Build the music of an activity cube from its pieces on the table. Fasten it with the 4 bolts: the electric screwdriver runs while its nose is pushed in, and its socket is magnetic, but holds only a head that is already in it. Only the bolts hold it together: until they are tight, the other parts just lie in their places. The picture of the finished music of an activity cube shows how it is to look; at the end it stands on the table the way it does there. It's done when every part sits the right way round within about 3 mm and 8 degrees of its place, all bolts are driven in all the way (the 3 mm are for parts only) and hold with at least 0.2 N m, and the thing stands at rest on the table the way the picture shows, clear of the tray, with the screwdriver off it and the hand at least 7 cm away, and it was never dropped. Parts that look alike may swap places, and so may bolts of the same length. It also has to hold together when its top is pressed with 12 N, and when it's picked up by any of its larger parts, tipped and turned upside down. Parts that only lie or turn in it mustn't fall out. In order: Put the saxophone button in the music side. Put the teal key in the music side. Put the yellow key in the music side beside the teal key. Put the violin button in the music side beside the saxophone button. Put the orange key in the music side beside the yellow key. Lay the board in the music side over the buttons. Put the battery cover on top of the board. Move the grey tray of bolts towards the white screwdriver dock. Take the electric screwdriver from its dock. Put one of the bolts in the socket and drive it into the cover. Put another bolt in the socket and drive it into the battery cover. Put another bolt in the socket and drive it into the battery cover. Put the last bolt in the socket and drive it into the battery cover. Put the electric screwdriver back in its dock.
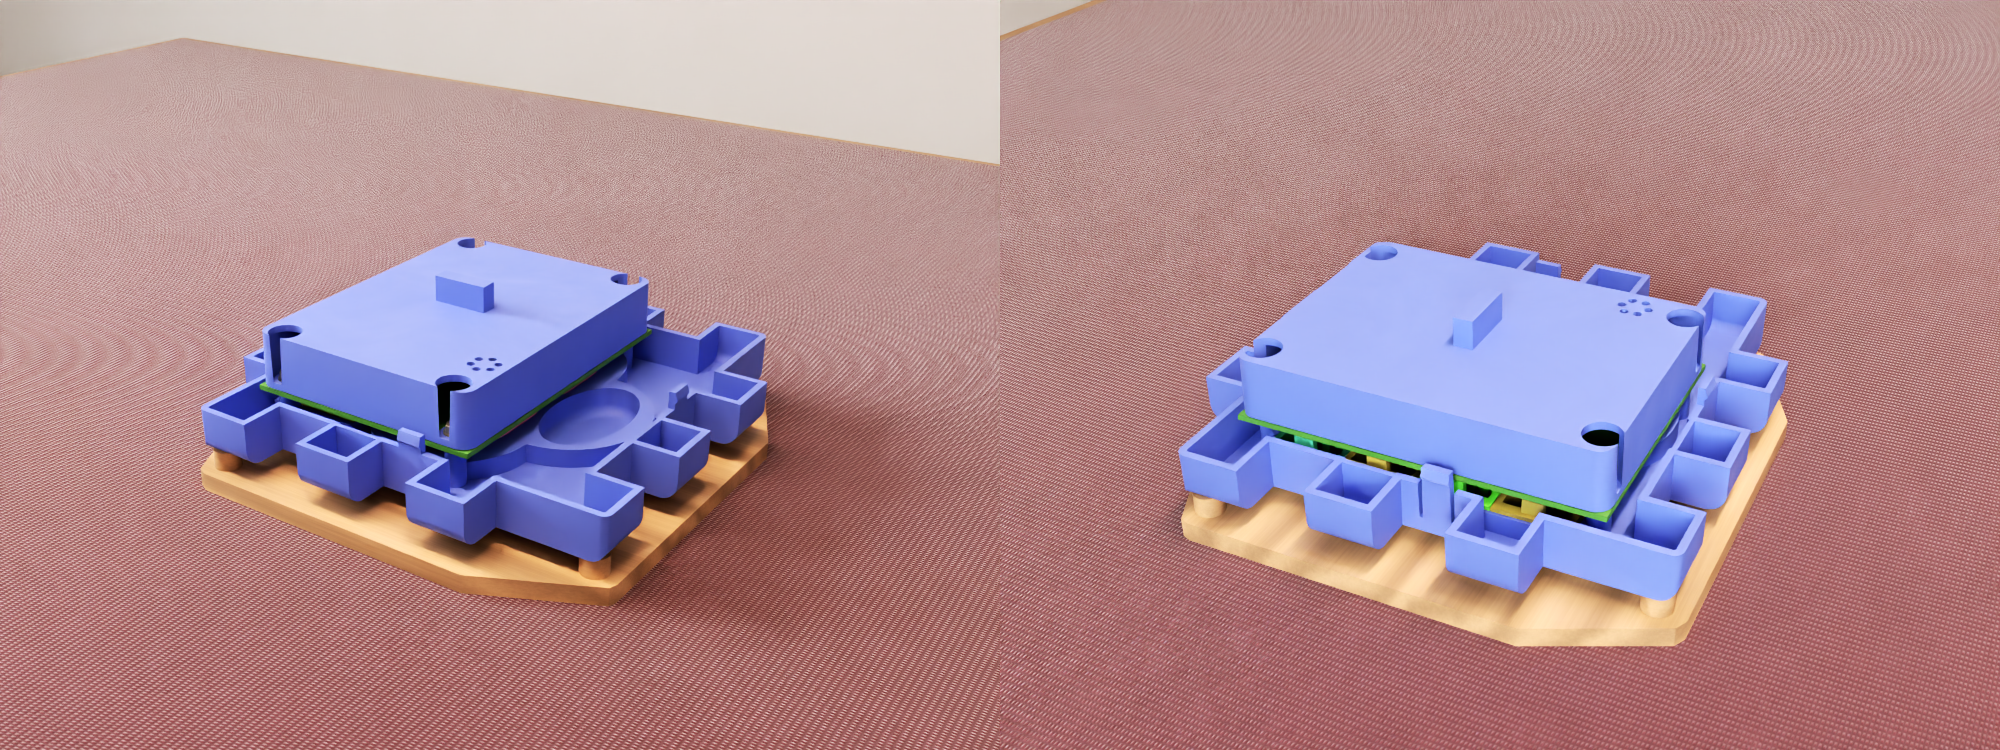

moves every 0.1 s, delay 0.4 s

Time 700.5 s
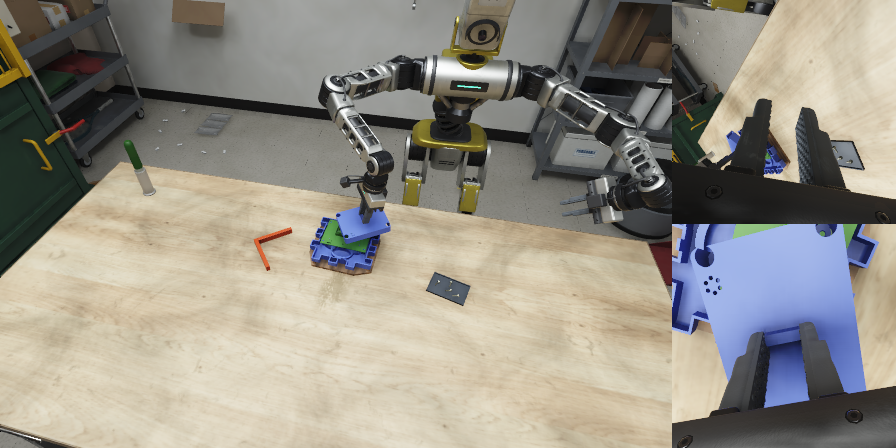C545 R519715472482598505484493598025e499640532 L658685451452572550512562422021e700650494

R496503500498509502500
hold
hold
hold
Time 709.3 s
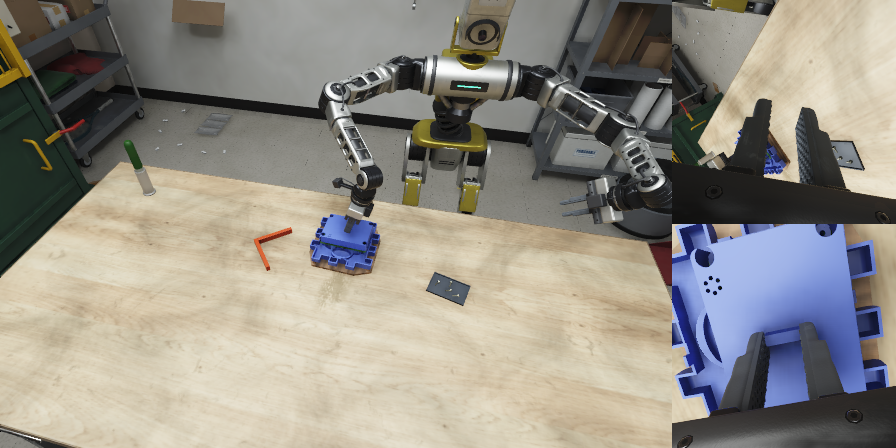C545 R511726472475597506528502596025e500645531 L658685451452572550512562422021e699650494

hold
hold
hold
hold
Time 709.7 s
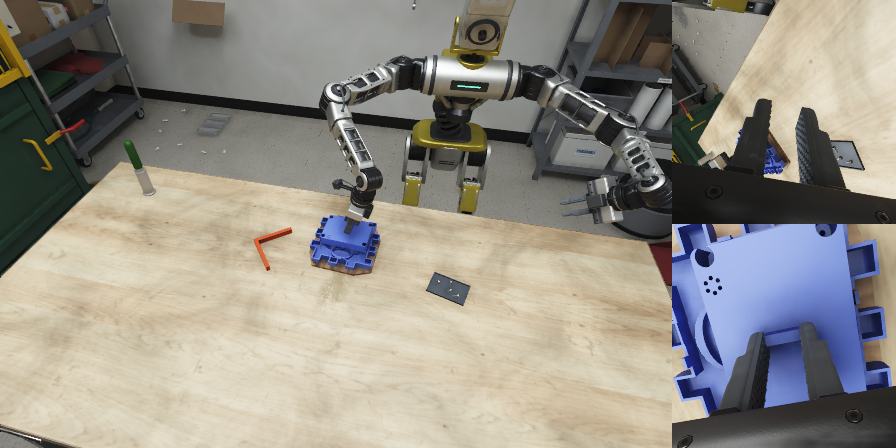C545 R511727472475597506528502596025e500646530 L658685451452572550512562422021e699650494

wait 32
R499502500500500500517
hold
hold
R500500500
hold
hold
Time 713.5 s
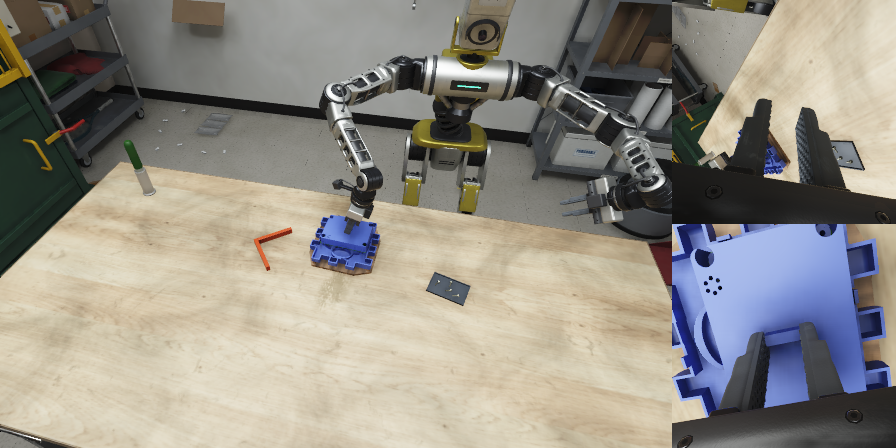C545 R511727472475597506528501596040e500646530 L658685451452572550512562422021e699650494

hold
hold
hold
hold
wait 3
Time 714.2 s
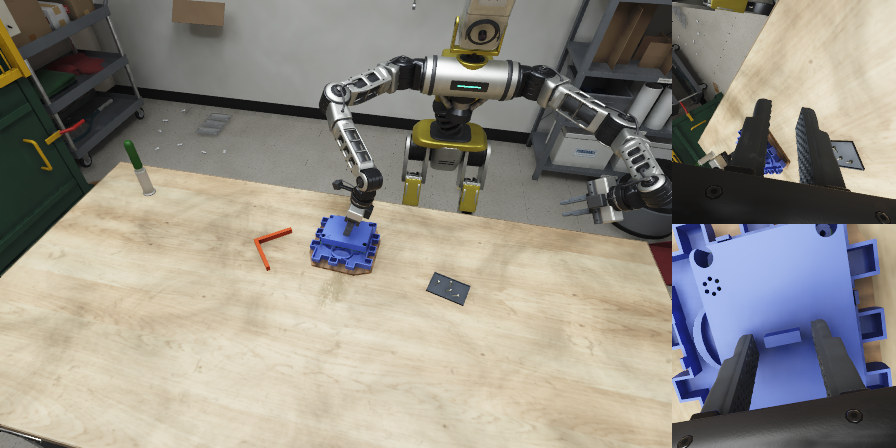C545 R511727472475597506528502596042e500646530 L658685451452572550512562422021e699650494

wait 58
R500500500500500500460
R499499500500500500460
R499499500500500500473
hold
hold
hold
hold
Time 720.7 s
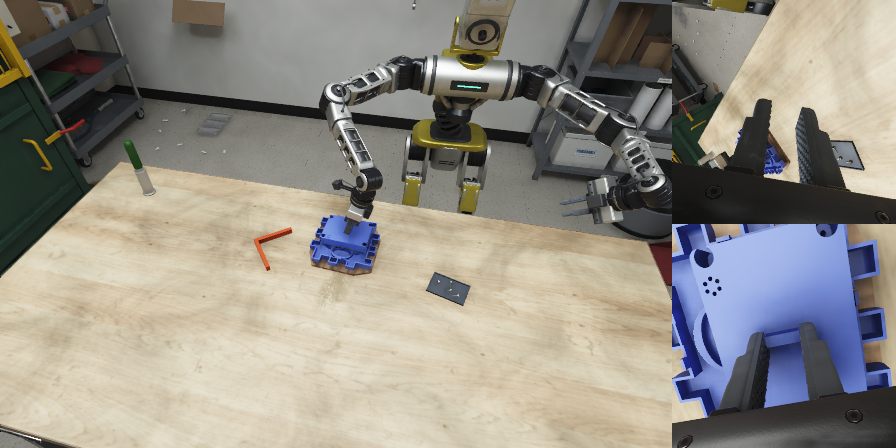C545 R510727472475597506528501596025e500646531 L658685451452572550512562422021e699650494

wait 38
R500499500
R500498500
R500497500
hold
hold
R500499500
hold
hold
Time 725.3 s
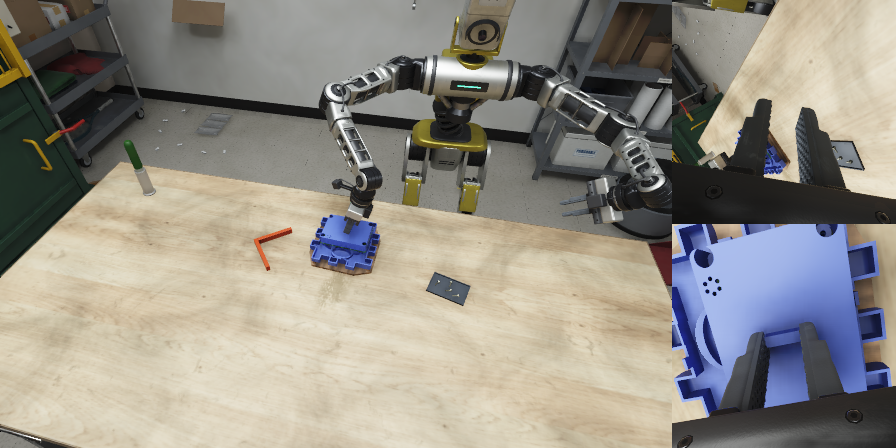C545 R510727472475597506528502596025e500645531 L658685451452572550512562422021e699650494

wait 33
R501500500
R501501500
R501501501500500501500
R500501500
R500502500
R500503500
hold
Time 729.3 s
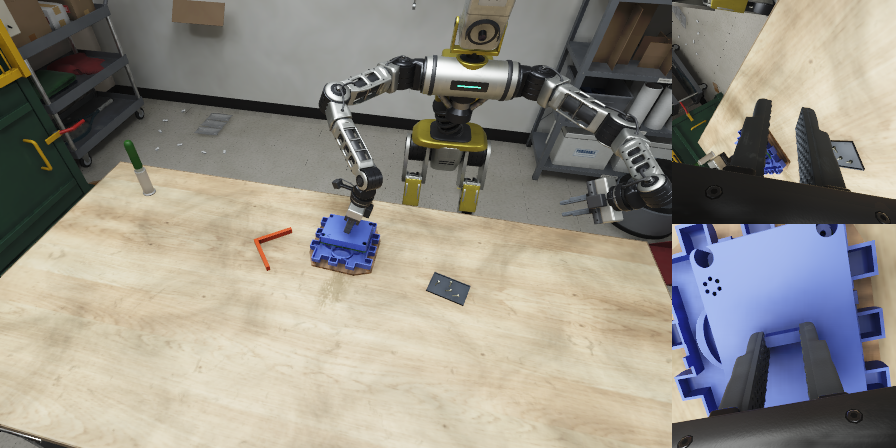C545 R511726472475597506528501596025e500645531 L658685451452572550512562422021e699650494

hold
hold
hold
hold
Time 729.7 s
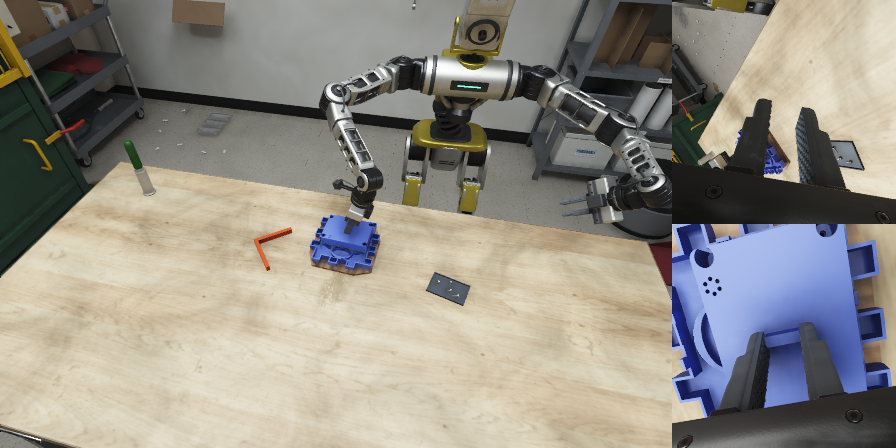C545 R511727472474596506528502596025e500646530 L658685451452572550512562422021e699650494

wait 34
R500499500
R499498500
hold
R499499500
hold
hold
hold
hold
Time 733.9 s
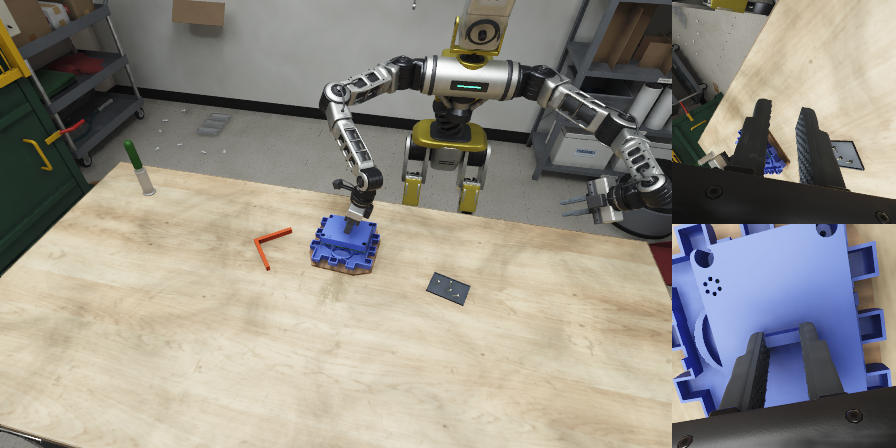C545 R510727472474596506528502596025e500646531 L658685451452572550512562422021e699650494

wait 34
R500501500
hold
R500501499
R500501499
hold
hold
hold
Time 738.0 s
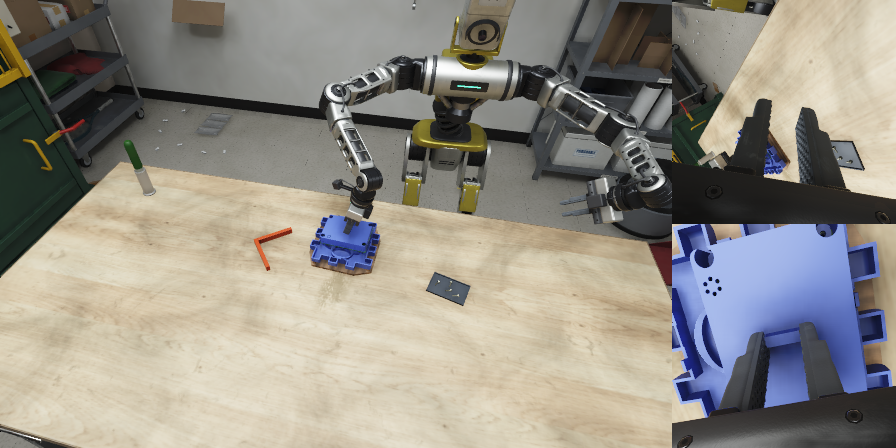C545 R510727472474596506528502596025e500646531 L658685451452572550512562422021e699650494

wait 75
R501501500
hold
R501501500
hold
hold
hold
hold
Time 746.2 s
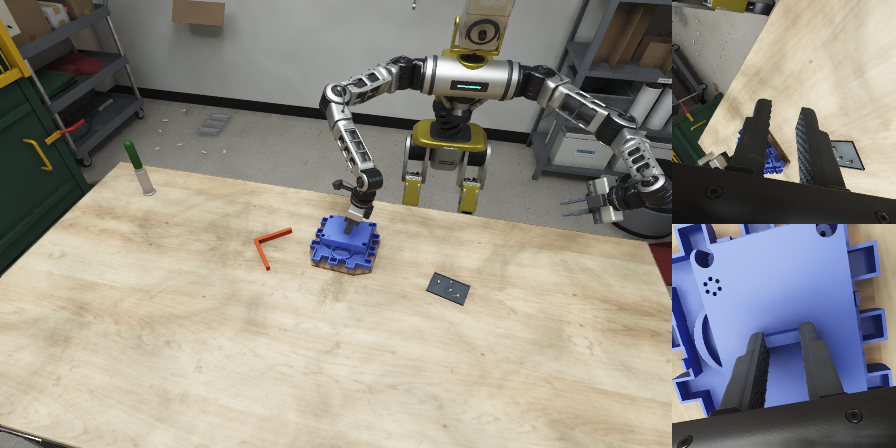C545 R511727472474596506528502596025e501646530 L658685451452572550512562422021e699650494

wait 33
R500501500500500500517
hold
R500501500
hold
hold
hold
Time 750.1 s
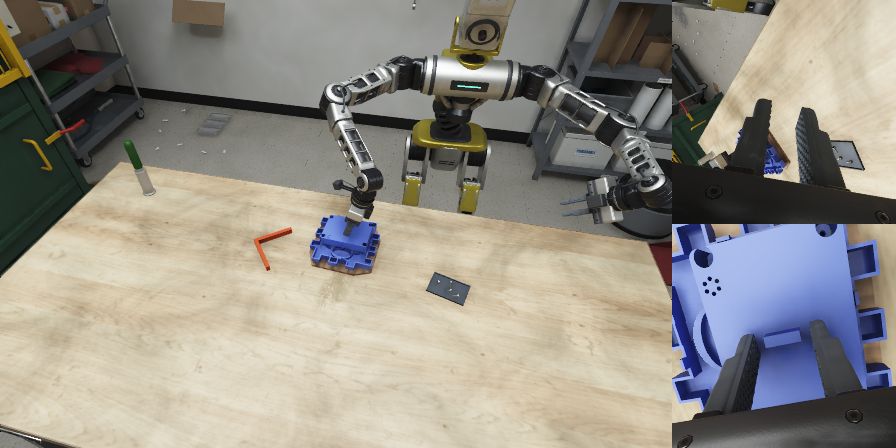C545 R511728472474596506528501596042e501646530 L658685451452572550512562422021e700650494

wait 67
R501499499
R501496499
R502491499
R502486500
R502481501
R503479501
R503479501
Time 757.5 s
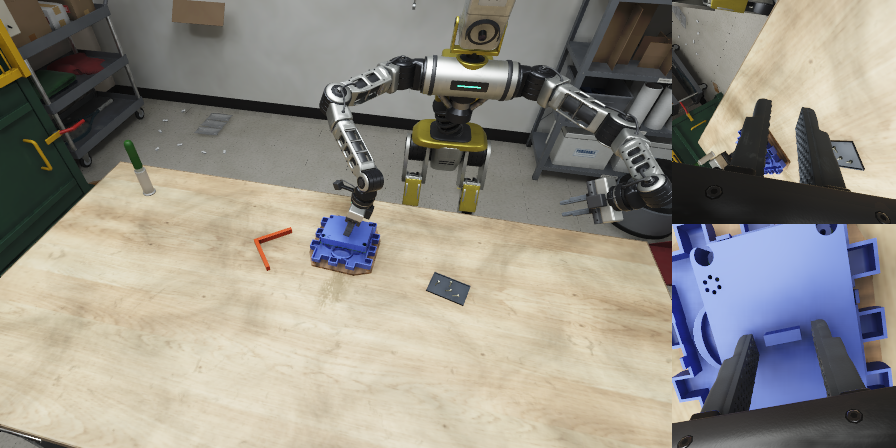C545 R511726472474596506528502596042e501645530 L658685451452572550512562422021e699650494

R502482500
R500487500
R500492500
R500496500
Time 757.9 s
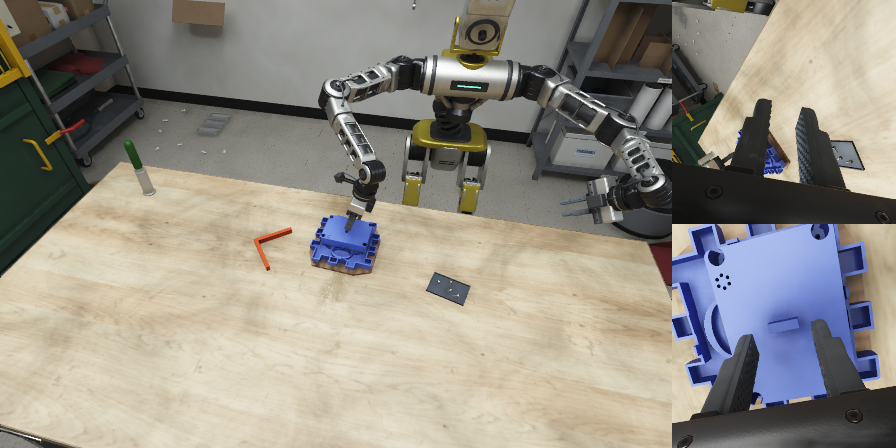C545 R512718472474596506528502596042e500641532 L658685451452572550512562422021e699650494

hold
hold
hold
hold
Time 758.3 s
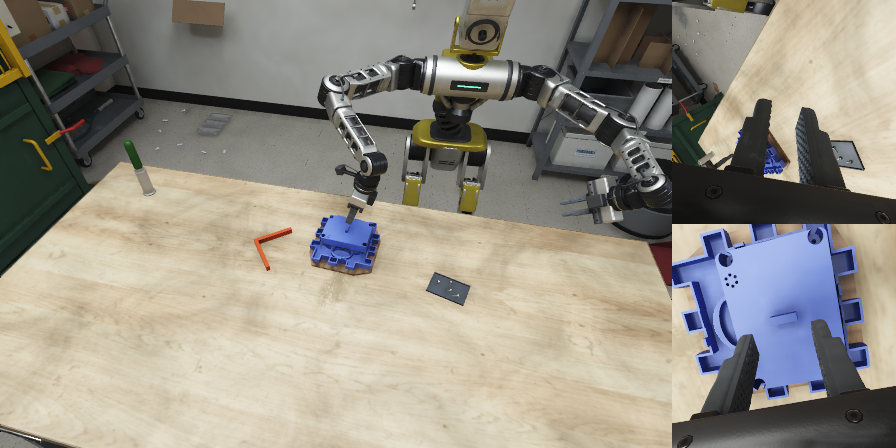C545 R512713472474596506528502596042e499640532 L658685451452572550512562422021e699650494

B500500502
R503500497 L504500501500499500500 B500500510
R510500491500498500500 L511500504500498500500 B500500524
R518499485500496500500 L520500507500496500500 B500500538
R523499483500494500500 L525500510500494500500 B500500550
R523500484499494500500 L525500512500494500500 B500500559
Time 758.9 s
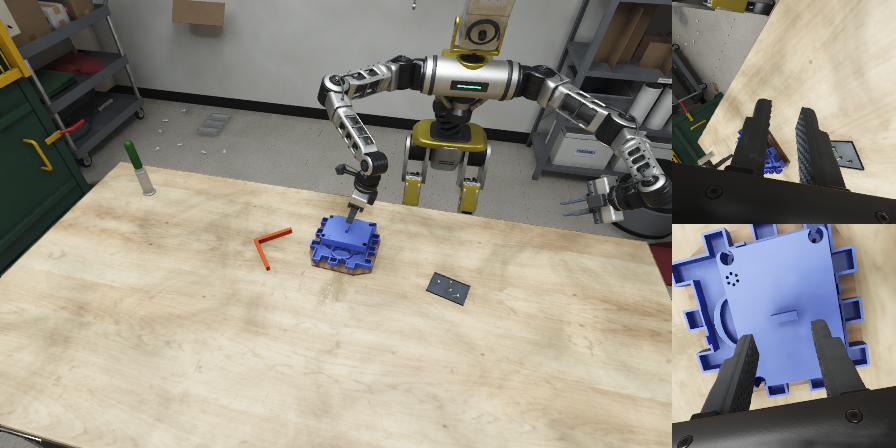C545 R514713471474596506527502596042e500640530 L660685451451572549513562423021e701650495

R522500487499495500500e517498487 L521500512500495500500 B500500566
R518500490500496500500 L516500510500496500500 B500500571
R514500493500497500500 L511500508500497500500 B500500574
R509500497 L506500506 B500500572
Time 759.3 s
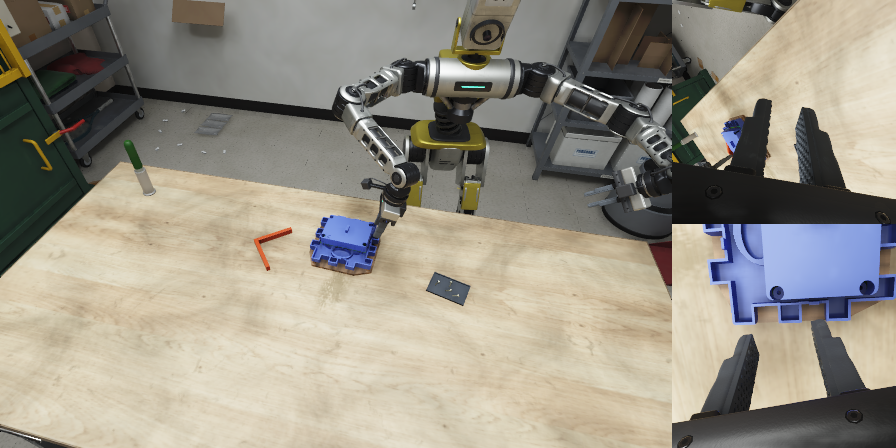C545 R536713454473596501508501600042e511640515 L683685462443572539528562426021e716651509

B500500568
R495500501 L497500497500501500500 B500500561
R488500502500502500500 L493500492500502500500 B500500553
R482500502500503500500 L490500487500504500500 B500500541
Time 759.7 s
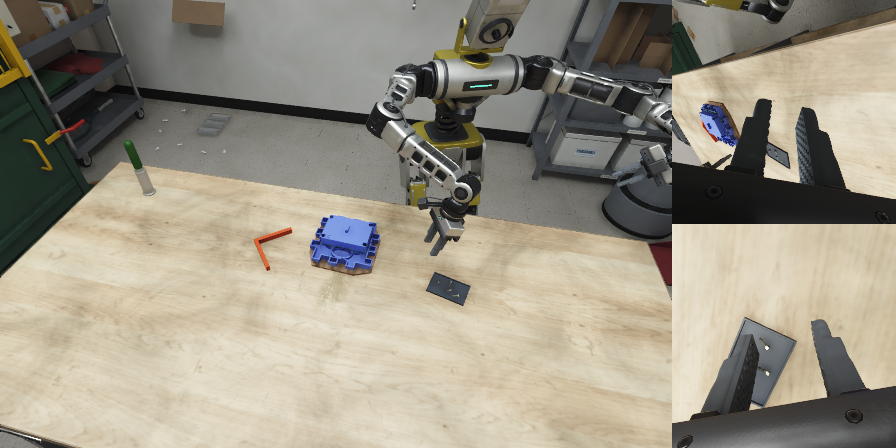C545 R578713437474596493479501598042e540640487 L716685488434572520548562438021e737650547

R478500503500504500500 L487500483500505500500 B500500528
R473500503500505500500 L484500480500505500500 B500500514
R470501504500506500500 L483500478500505500500
R474501504500505499500 L485499480500505500500
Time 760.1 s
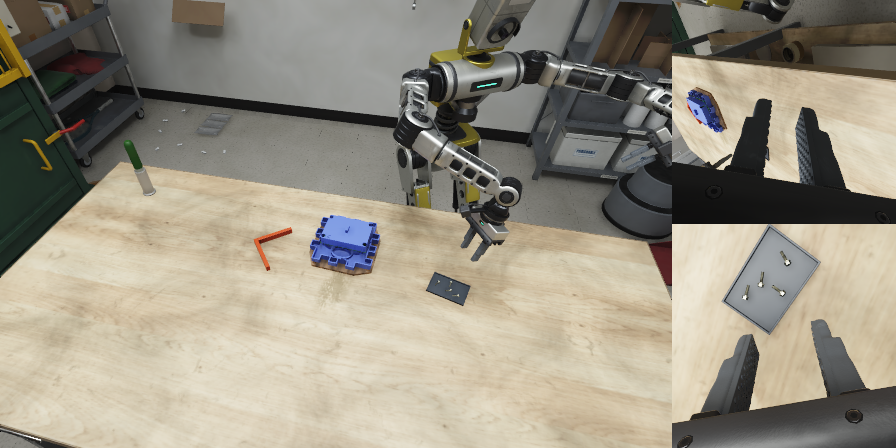C545 R597713434475596490466502594042e552640479 L727685502432572512556562445021e740650562

R482500503500503500500 L490499487500504500500
R491499502500502500500 L496500494
L499501498
hold
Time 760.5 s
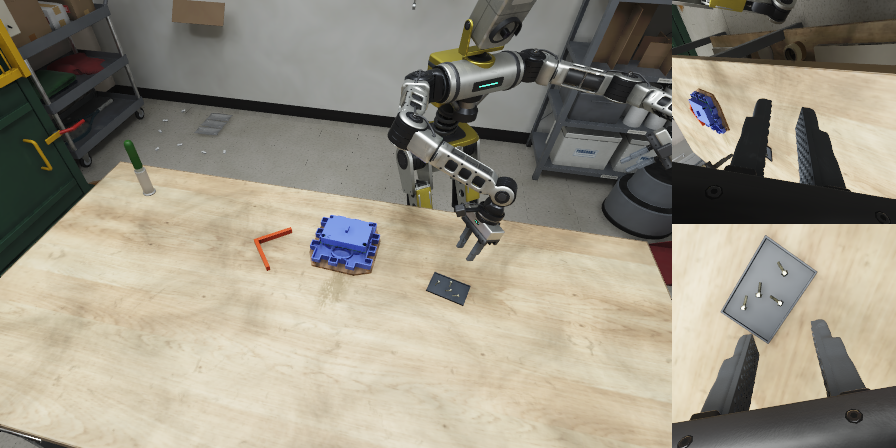C545 R591713434475596490470502595042e548639477 L724685498432572514553562442021e736650559

R499500500 L499500499
hold
L500500500
hold
L500500500
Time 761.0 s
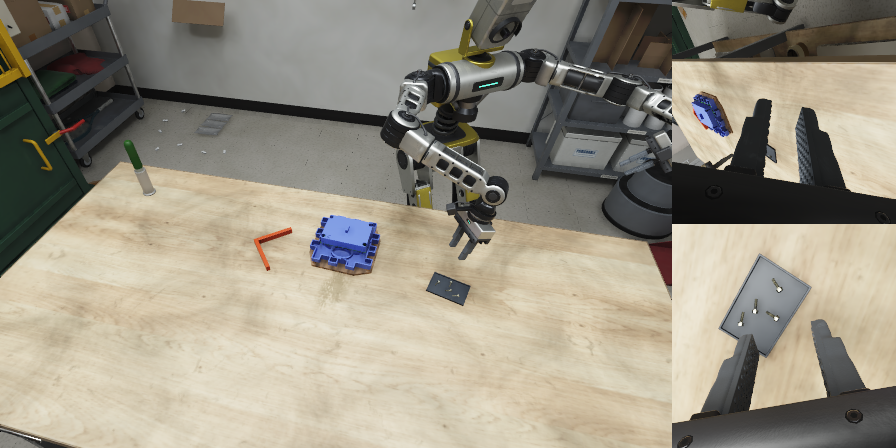C545 R587713435475596491472502596042e544639479 L722685495432572516552562441021e734650554

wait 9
R500500500500500500540
R500500499501498500540
R501500498501495500540
R501500497503489500520
R501500496505483500500
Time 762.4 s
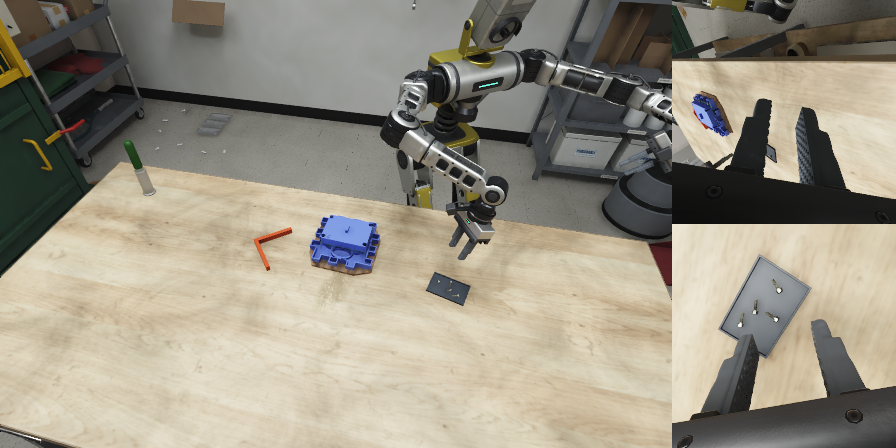C545 R587713435475596491472502596042e543639479 L721685495432572516552562441021e734650554

R502500496506477499500
R503500495507472499500
R503500494507470499500
R505500494507470499500
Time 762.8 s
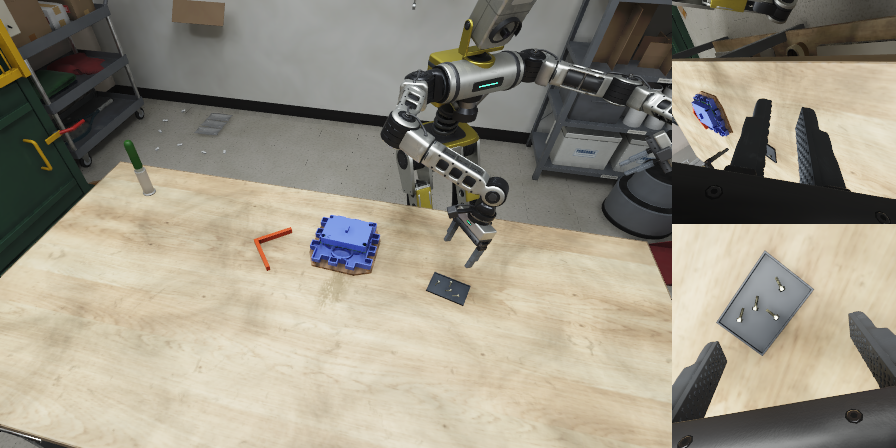C545 R587713434477597492457498590095e544640479 L721685495432572516552562441021e734650554

R504501494507470499500
R503501493506470499500
R503500492506469499500
R503500492506469498500
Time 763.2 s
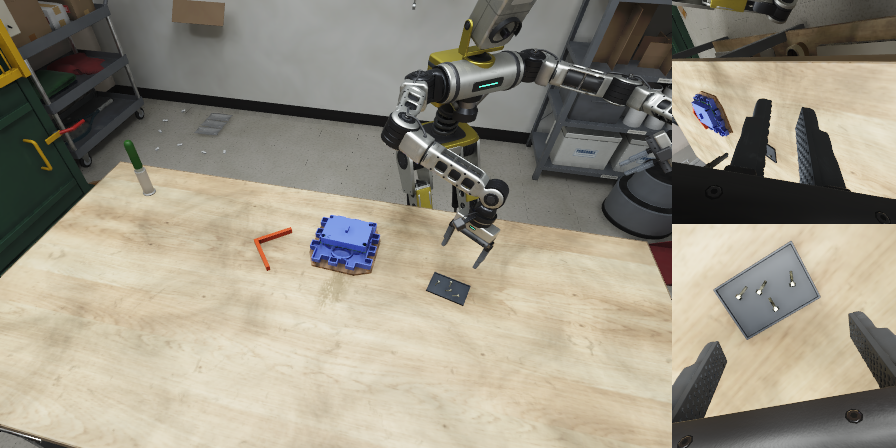C545 R589713432482598493423490563095e544641478 L721685495432572516552562441021e734650554

R503501492505469498500
R502502492505469498500
R503502492504470498500
R504502492504470498500
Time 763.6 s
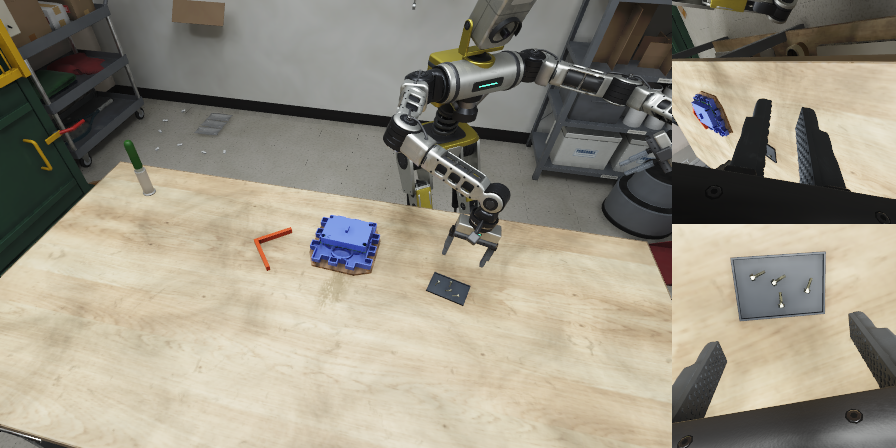C545 R590713429486599495404488526095e545642478 L721685495432572516552562441021e734650554

R504502493504469498500e506500498
R503502494503469498500 Le500500500
R503502495502469497500e503502499
R503503495503469497500
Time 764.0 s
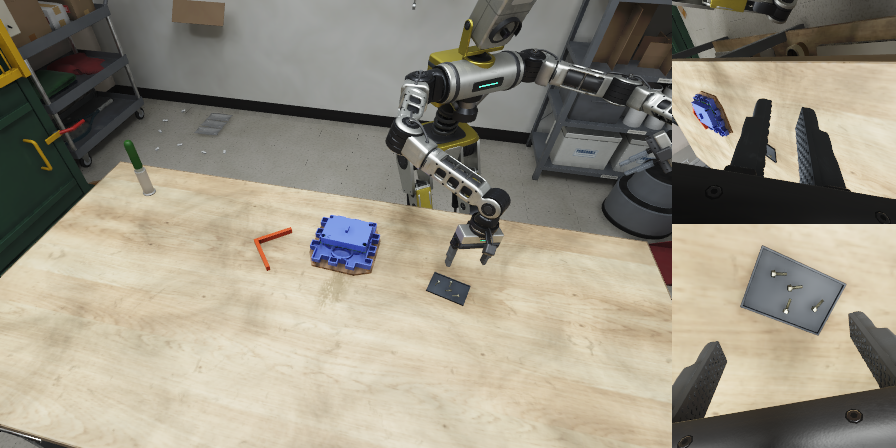C545 R592714425492600497404491474095e548644477 L721685495432572516552562441021e734650554

R503501495502471497500
R502504498501473498500
R501503498501479498500
R500503499501486499500
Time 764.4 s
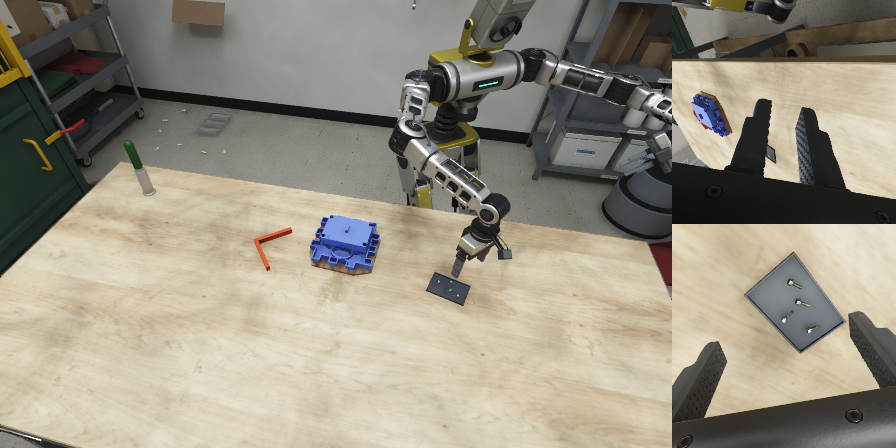C545 R593715423496600499422496438095e549645477 L722685495432572516552562441021e734650554

R500502499500492499500
hold
R500500500
hold
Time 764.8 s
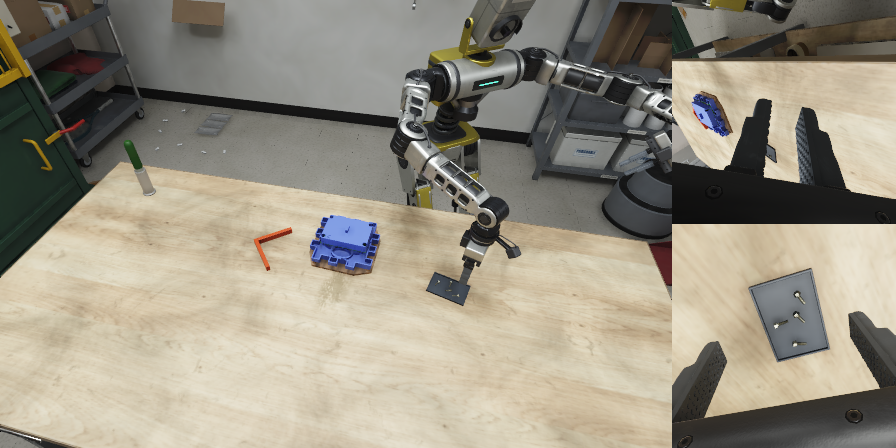C545 R594716421499600501451500413095e550646477 L721685495432572516552562441021e734649554

hold
hold
hold
hold
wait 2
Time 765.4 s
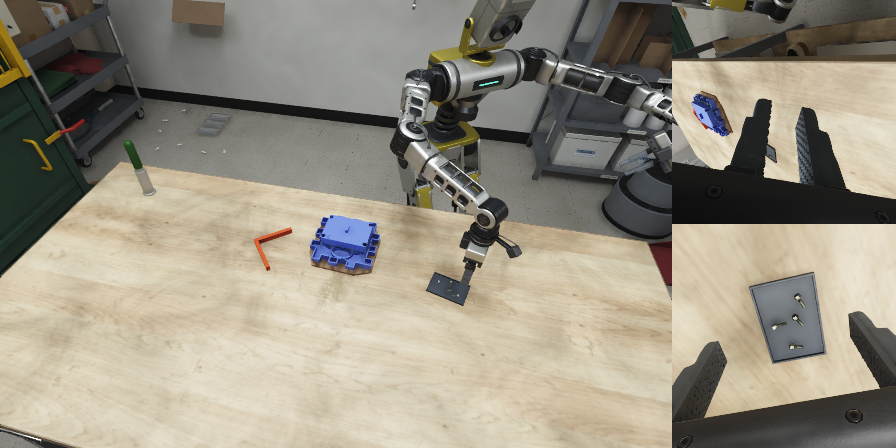C545 R594716421500600500453500412095e550646477 L721685495432572516552562441021e734649554

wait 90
R498505502
R494512503
R489521506
R486526509
R485529509
R486529506
R489529504500500501500
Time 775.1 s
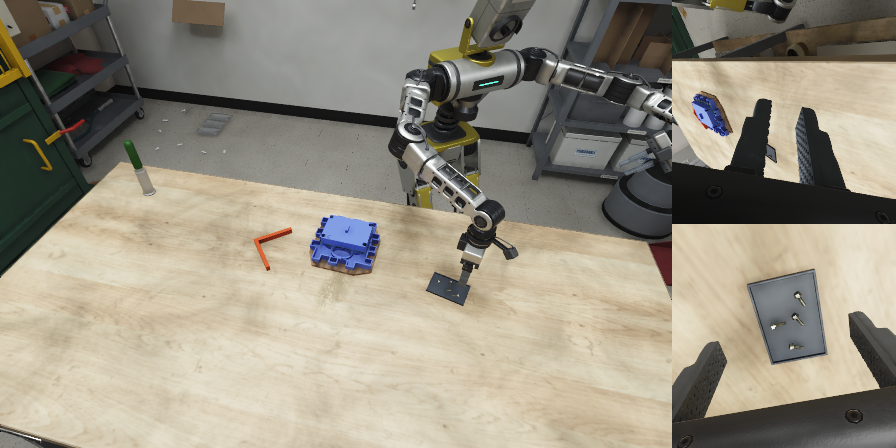C545 R591721423500600500453500412095e548648477 L722685495432572516552562441021e734649554

R493529502
R498525501
R500519499
R501512499
